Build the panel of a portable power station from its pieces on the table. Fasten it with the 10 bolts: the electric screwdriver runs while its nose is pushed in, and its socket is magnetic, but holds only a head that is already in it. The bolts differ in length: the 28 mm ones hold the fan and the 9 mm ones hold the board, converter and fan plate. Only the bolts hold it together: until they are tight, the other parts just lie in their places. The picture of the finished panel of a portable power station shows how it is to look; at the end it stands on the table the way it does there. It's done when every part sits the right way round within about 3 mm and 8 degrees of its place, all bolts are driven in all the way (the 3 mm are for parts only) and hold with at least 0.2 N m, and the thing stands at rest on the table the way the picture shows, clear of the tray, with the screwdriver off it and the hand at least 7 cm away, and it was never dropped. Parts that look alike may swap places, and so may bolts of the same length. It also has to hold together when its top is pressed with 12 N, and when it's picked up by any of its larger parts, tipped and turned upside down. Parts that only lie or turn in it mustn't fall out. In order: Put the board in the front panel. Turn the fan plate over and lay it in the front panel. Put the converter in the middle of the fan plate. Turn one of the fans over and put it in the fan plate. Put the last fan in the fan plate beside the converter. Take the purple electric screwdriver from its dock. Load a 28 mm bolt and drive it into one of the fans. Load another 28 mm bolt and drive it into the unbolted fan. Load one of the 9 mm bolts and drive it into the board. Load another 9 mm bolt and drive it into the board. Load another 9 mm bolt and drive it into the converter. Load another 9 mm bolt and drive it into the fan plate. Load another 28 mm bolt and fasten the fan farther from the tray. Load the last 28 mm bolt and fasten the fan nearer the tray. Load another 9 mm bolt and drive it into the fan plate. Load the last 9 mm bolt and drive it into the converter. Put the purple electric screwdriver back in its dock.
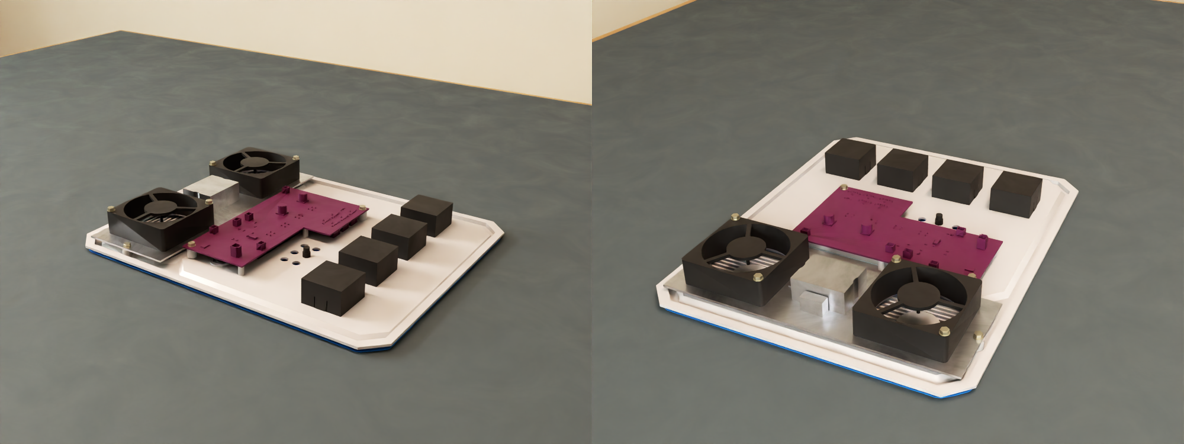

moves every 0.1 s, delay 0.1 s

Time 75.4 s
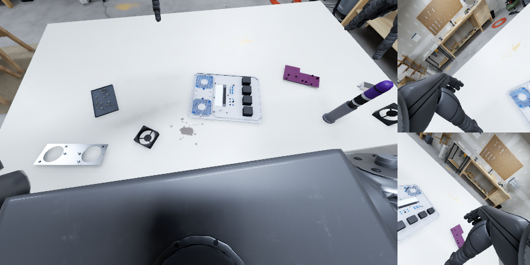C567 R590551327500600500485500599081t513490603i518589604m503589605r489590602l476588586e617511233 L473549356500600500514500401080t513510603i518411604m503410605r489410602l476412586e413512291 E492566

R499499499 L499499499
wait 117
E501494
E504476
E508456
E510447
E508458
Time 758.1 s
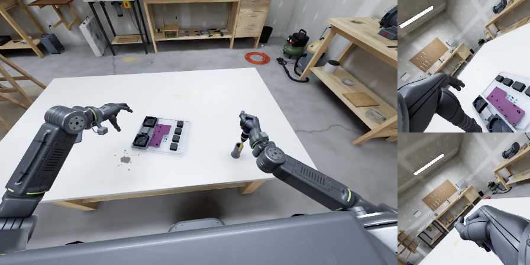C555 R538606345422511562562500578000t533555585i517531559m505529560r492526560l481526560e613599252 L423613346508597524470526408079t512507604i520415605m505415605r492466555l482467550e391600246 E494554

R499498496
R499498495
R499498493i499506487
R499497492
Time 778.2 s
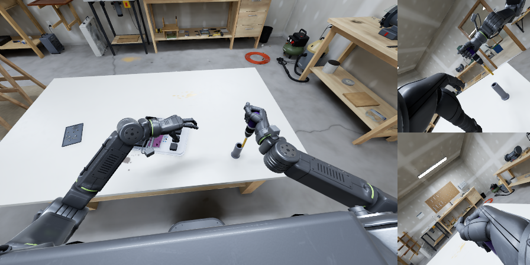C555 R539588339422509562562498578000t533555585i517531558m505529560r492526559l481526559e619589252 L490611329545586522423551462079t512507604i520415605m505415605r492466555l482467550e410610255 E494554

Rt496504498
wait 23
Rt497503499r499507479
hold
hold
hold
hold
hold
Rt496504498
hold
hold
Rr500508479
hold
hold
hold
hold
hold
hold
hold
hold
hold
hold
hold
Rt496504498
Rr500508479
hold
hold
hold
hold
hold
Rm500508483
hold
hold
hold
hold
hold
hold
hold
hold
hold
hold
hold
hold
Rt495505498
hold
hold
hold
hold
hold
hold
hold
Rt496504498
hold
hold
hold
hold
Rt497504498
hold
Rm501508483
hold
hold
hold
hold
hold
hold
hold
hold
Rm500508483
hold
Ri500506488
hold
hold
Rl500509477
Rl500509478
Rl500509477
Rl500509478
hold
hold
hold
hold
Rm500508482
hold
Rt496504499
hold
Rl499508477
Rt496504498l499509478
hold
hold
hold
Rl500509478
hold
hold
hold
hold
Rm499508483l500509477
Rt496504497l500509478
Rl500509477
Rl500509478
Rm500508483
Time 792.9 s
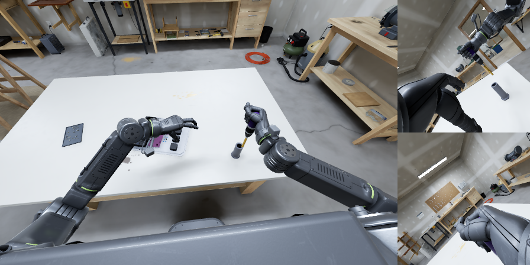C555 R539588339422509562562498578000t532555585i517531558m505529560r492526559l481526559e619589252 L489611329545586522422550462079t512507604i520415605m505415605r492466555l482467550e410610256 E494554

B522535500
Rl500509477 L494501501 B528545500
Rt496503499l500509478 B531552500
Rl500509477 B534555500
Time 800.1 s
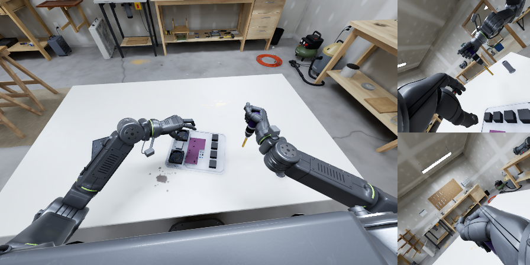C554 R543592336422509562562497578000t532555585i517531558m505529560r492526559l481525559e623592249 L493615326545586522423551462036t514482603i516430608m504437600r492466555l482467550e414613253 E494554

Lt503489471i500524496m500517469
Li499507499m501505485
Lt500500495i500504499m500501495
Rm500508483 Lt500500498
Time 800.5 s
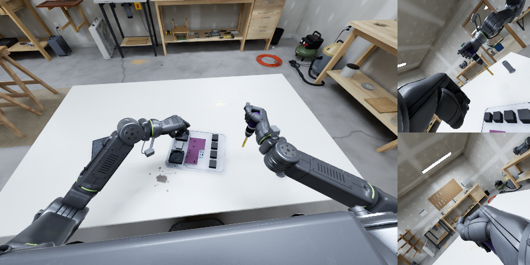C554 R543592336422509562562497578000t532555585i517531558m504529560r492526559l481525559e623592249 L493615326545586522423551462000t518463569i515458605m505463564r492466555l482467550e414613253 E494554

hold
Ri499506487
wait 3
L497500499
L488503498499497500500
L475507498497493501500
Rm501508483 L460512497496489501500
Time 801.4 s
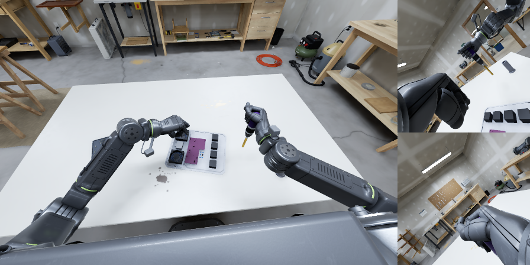C554 R543592336422509562562497578000t532555585i517531558m504529560r492526559l481525559e623592249 L493615326545586522423550461000t518463568i515460605m505463562r492466555l482467550e413613252 E494554

L449515496494486501500
L441518496493485501500
Rl500509477 L437519496493484502500
Rl500509478 L435519497493483502500
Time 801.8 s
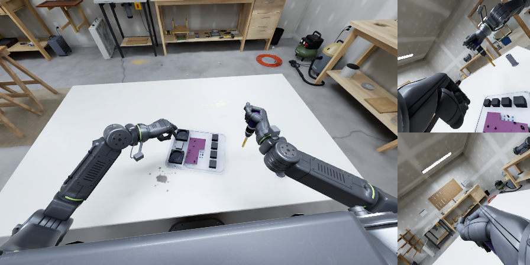C554 R543592336422509562562497578000t532555585i517531558m505529560r492526559l481525559e623592249 L479619326542588523428547449000t518463568i515460605m505463562r492466555l482467550e406611244 E494554

Rl500509477 L435519497493483502500
Rm500508483l500509478 L435519497492482502500
Rt497503498 L435520497492482502500e482485471
Ri500506487 L435520497492482502500
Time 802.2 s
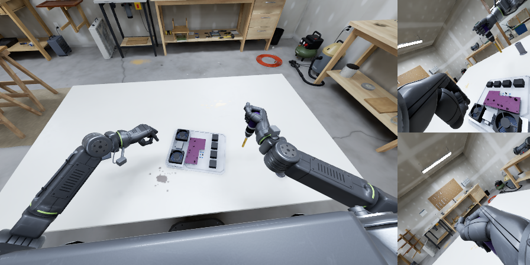C554 R543592336422509562562497578000t532555585i517531558m505529560r493526559l482525559e623592250 L459625325537590523438542434000t518463568i515460605m505463562r492466555l482467550e398606234 E494554

L435520497493483502500
L435520497493483502500
L435520497493483502500
L435520497492482502500
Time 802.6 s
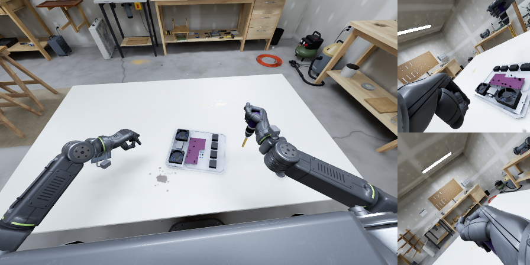C554 R543592336422509562562497578000t532555585i517531558m505529560r493526559l482525559e623592250 L439632324531593522451535420000t518463568i515460605m505463562r492466555l482467550e394602226 E494554

Rl499509478 L435519497492482502500
L435519497492482503500
Rm499508483 L435519497493482502500
Rt497503499 L435520497493482503500
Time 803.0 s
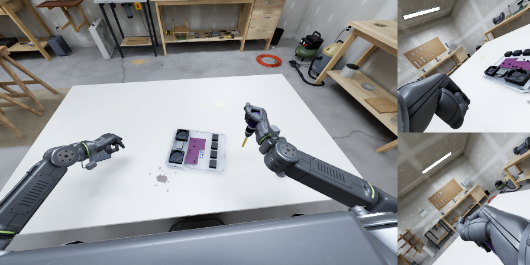C554 R543592336422509562562497578000t532555585i517531558m505529560r493526559l481525559e623592250 L419638324526595519466527410000t518463568i515460605m505463562r492466555l482467550e391598221 E494554

L435521497493482502500
L435520497492482502500
L435520497492483502500
Rl500509478 L435520497492483502500
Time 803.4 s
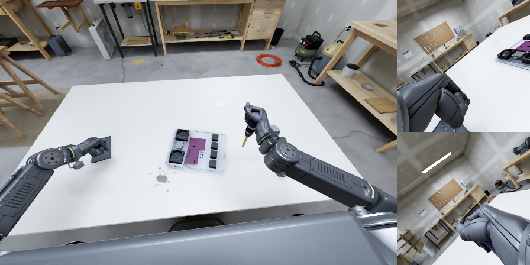C554 R543592336422509562562497578000t532555585i517531558m504529560r493526559l481525559e623592250 L399644323521596516483520403000t518463568i515460605m505463562r492466555l482467550e390596220 E494554

L435520497492483503500
L438523496493483503500
Rm500508483 L443526497493484502500
L456530497495487502500
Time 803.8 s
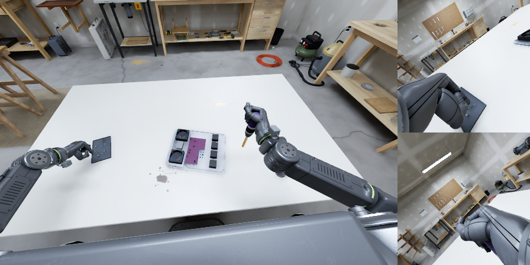C554 R543592336422509562562497578000t532555585i517531558m504529560r493526559l481525559e623592250 L379651322517598511501511401000t518463568i515460605m505463562r492466555l482467550e389595224 E494554

L470532498496491501500
L484530499
L493526500
L498517500500499501500
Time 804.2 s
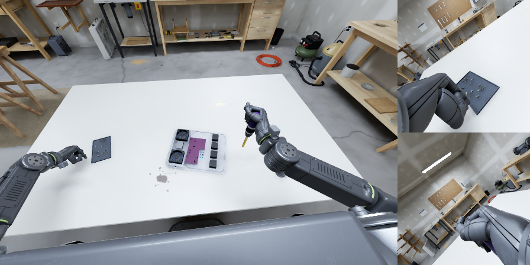C554 R543592336422509562562497578000t532555585i517531558m504529560r493526559l481525559e623592250 L367660321515598508512507401000t518463568i515460605m505463562r492466555l482467550e391598229 E494554

Rt496504499
L501503499
hold
Rr499508479
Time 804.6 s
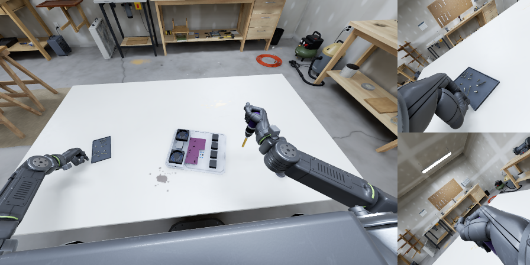C554 R543592336422509562562497578000t532555586i517531558m504529560r493526559l481525559e623592250 L366664321515599508513507401000t518463568i515460605m505463562r492466555l482467550e393600231 E494554

hold
hold
Rm501508483
hold
hold
hold
Rt497504497
hold
Rm500508483
Rr500508479
hold
hold
hold
Ri500506488
Rm499508483
hold
Rt497503499
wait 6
Rm500508483
Rr499508479
hold
hold
hold
hold
Rt497504499
hold
hold
hold
hold
L501505501
Rt496505497m501508483 L502513503
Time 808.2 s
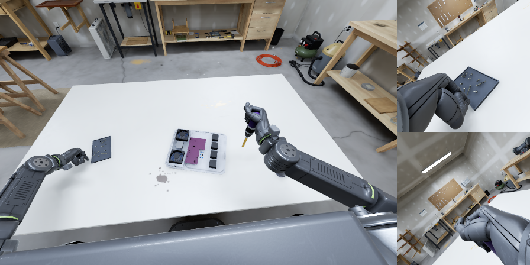C554 R543592336422509562562497578000t532554586i517531558m504529560r492525559l481525559e623592250 L367665321514599508513507401000t518463568i515460605m505463562r492466555l482467550e393600231 E494554

L502517504
L502516504
L501512503
L501510501
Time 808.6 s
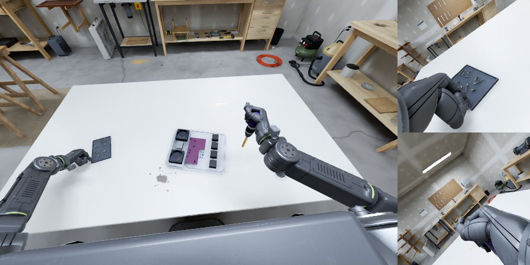C554 R543592336422509562562497578000t532555586i517531558m505529560r492525559l481525559e623592250 L367669322515599508513506401000t518463568i515460605m505463562r492466555l482467550e395603234 E494554

hold
Ri499506487m500508483 L501503499
hold
Rr500508479
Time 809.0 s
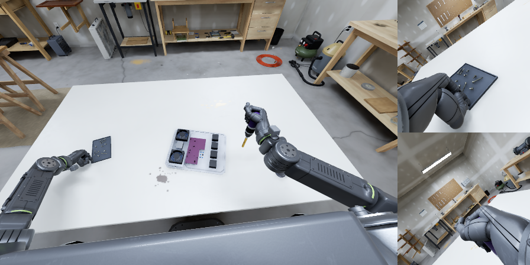C554 R543592336422509562562497578000t532555585i517531558m505529560r492525559l481525559e623592250 L367671323515599508513507401000t518463568i515460605m505463562r492466555l482467550e396604236 E494554

hold
Rt497504497
hold
Rm499508483
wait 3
Rt497503499
hold
L500500499
L500502499
L500503499
Ri500506487m500509483 L501504499
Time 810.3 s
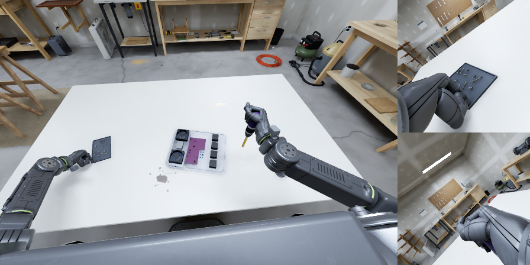C554 R543592336422509562562497578000t532555585i517531558m504529560r493525559l481525559e623592250 L367672323514599508513506401000t518463568i515460605m505463562r492466555l482467550e397604236 E494554

Rt497503499r499508479 L501503499
L501504499
L502504497
L505503493
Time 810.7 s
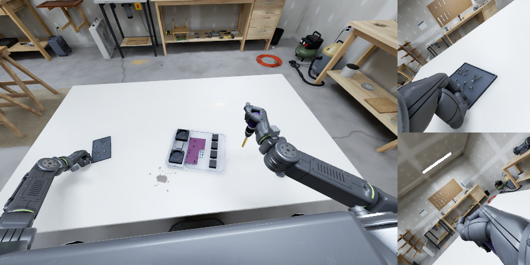C554 R543592336422509562562497578000t532555585i517531558m504529560r492525559l481525559e623592250 L367672323514599509513507401000t518463568i515460605m505463562r492466555l482467550e397604237 E494554

L509503488i499499500
L513503482
L518503477
L523503471i501506498
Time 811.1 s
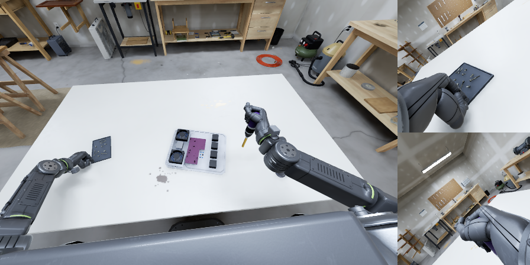C554 R543592337422509562562497578000t532555585i517531558m504529560r492525559l481525559e623592249 L369672320514599509513507401000t518463568i513453606m505463562r492466555l482467550e396604233 E494554

L527504465i501509497
L529504461i502512497
Rm501509483 L531504458i502515496
L533504456i503518495
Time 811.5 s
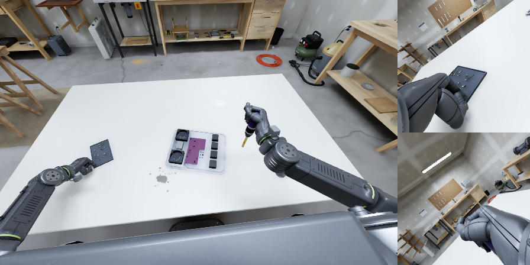C554 R543592336422509562562497578000t532555585i517531558m504529560r492525559l481525559e623592249 L376672311513599510513508401000t518463568i512447607m505463562r492466555l482467550e395603221 E494554

L534504456
L534504455i504523493
L534504456i504525493
L535504457i505527491
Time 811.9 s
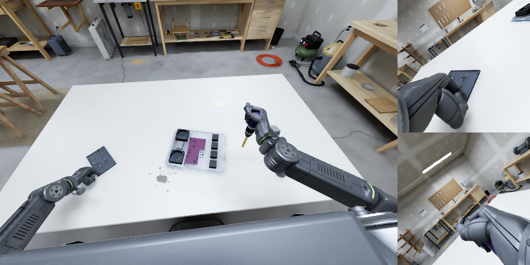C554 R543592336422509562562497578000t532555585i517531558m505529560r492525559l481525559e623592249 L385672300513599510513509401000t518463568i512444608m505463562r492466555l482467550e395600208 E494554

Rm500509483 L538504459i505529490
L541504462i505530490
Ri500506488r500508479 L545505467i506530489
L548505472i505528489
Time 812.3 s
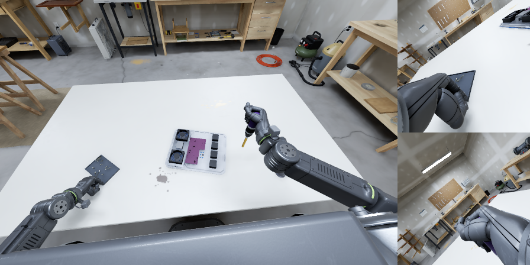C554 R543592336422509562562497578000t532555585i517531558m505529560r492525559l481525559e623592249 L395672290513599511513509401000t518463568i513450607m505463562r492466555l482467550e399599196 E494554

Rm499509483 L550504477
L551504480i505523489
L550503483i504520490
L547503486i504519490
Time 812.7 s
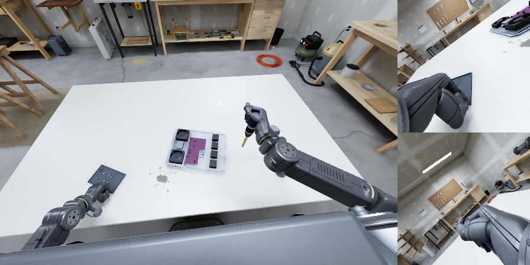C554 R543592336422509562562497578000t532555585i517531558m504529560r493525559l481525559e624592250 L408672284513599510513508401000t518463568i515461604m505463562r492466555l482467550e409603188 E494554

L539503488
L529503491
L522503493i503513493
L516503494i503511493
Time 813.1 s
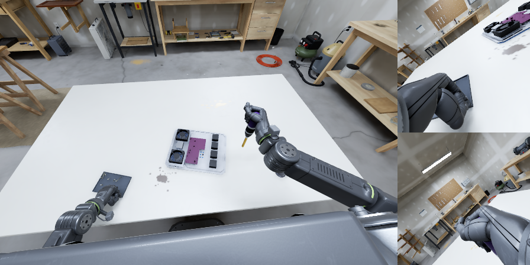C554 R543592337422509562562497578000t532555585i517531558m504529560r493525559l481525559e623592250 L418672282514599509513507401000t518464568i516466602m505463562r492466555l482467550e418606184 E494554

L510503496i502510494
L502503498i502509495
Rm500509483 L497502499i502509495
Rt497504498r499508479 Li502508496
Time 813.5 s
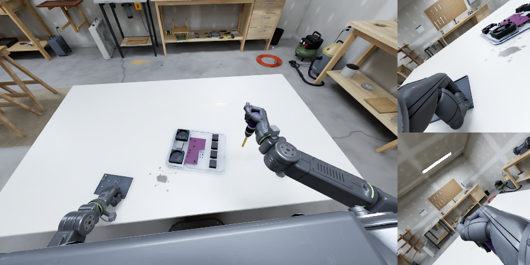C554 R543592337422509562562497578000t532555585i517531558m504529560r493525559l481525559e623592250 L420672281514599509513507401000t518464568i516468601m505463562r492466555l482467550e419607184 E494554

hold
Li501506497
Li501505497
Li501504498
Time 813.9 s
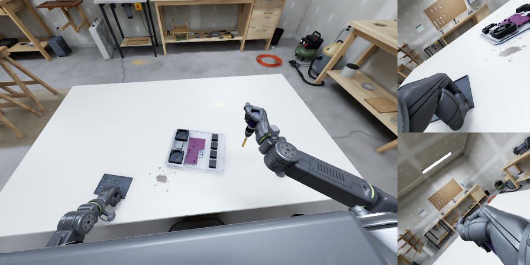C554 R542592337422509562562497578000t532555585i517531558m504529560r492525559l481525559e623592250 L419672281515599509513507401000t518465568i516468601m505463562r492466555l482467550e418607184 E494554

Li501503498
hold
Li500501499
Li500501500
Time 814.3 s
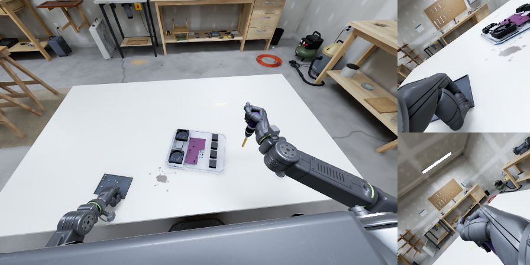C554 R542592337422509562562497578000t532555585i517531558m504529560r492525559l481525559e623592250 L419672281515599508513507401000t518465568i516467602m505463562r492466555l482467550e418607184 E494554

Li500499500
Rl499509478 Li498497501
L500499499
L499493499
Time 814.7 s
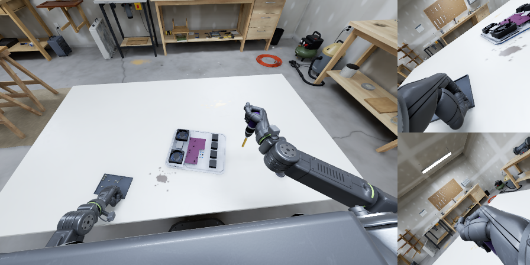C554 R543592337422509562562497578000t532555585i517531558m504529560r492525559l481525559e623592250 L419672281515599508513507401000t518464568i516467601m505463562r492466555l482467550e418607184 E494554

L499483499i498496502
Rm501509483 L500471501i498496502
Rl500509478 L502460506501501501500i499495502
L504452515502503501500e491497504
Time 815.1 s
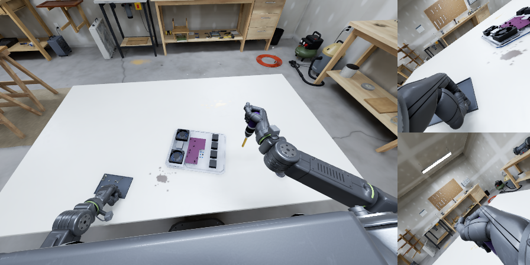C554 R543592337422509562562497578000t532555585i517531558m505529560r492525559l481525559e623592250 L419667281514599508513507401000t518463568i515462604m505463562r492466555l482467550e418605183 E494554

L505450526503506502500
L506452537504508502500
Rm500509483 L506456544504509503500
L507459549505510503500
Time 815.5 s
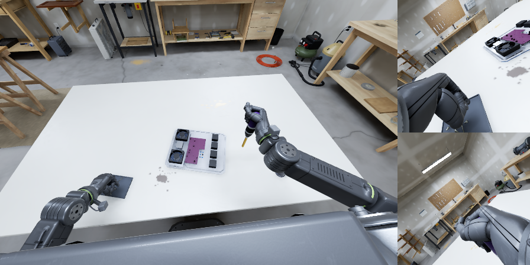C554 R543592337422509562562497578000t532555585i517531558m505529560r492525559l481525559e623592250 L420652290513599510507510401000t518463568i514459605m505463562r492466555l482467550e413605186 E494554

L507461551505511503500
L507461551506511503500
Rr500508479 L507462551506511503500
Rm499509483 L507461552506511503500
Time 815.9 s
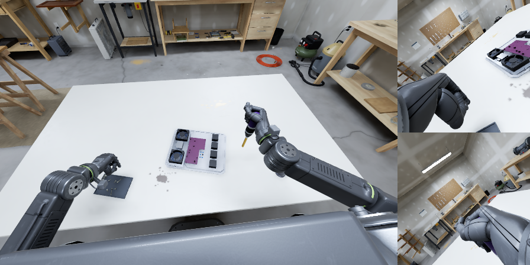C554 R543592337422509562562497578000t532555585i517531558m505529560r492525559l481525559e623592250 L423640305511598514495515401000t518463568i514459605m505463562r492466555l482467550e405607201 E494554

L508461552506510503500
L508461553506510503500
Ri499506487 L507462552506510503500
L507462550506511503500e496496558
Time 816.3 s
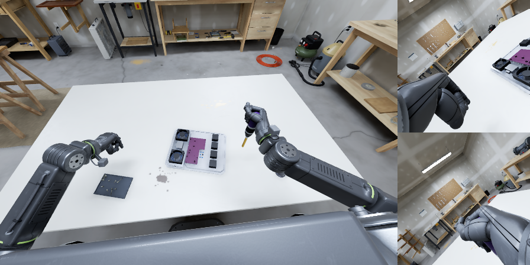C554 R543592337422509562562497578000t532555585i517531558m504529560r493525559l481525559e623592250 L425629322509598518484520403000t518463568i514459605m505463562r492466555l482467550e399607218 E494554

L507465546505510503500
L507469540505509502500
L506475532504507502500
L505480524504505501500
